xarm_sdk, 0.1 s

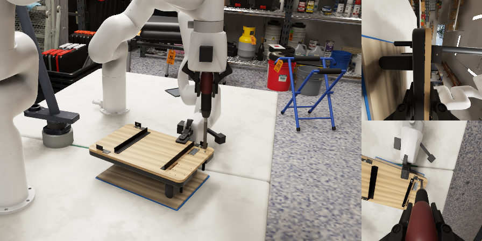R 504 -55 285, 6 -2 -100, 99 11 5, 34. L 442 -23 86, -13 -99 -3, -1 -3 100, 23. Camera 670 -1010 610, -22 89 -40, 96 26 5
right.set_servo_cartesian([504.2, -54.6, 284.7, 176.9, 1.4, 96.2])
right.set_gripper_position(320)
left.set_servo_cartesian([441.8, -22.8, 86.2, 91.9, -0.2, -7.6])
left.set_gripper_position(221)

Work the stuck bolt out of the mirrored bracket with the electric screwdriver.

right.set_servo_cartesian([502.9, -57.4, 281.7, 177.6, 1.2, 102.2])
right.set_gripper_position(0)
left.set_servo_cartesian([442.6, -22.9, 85.7, 93.1, -0.2, -7.6])
left.set_gripper_position(3)
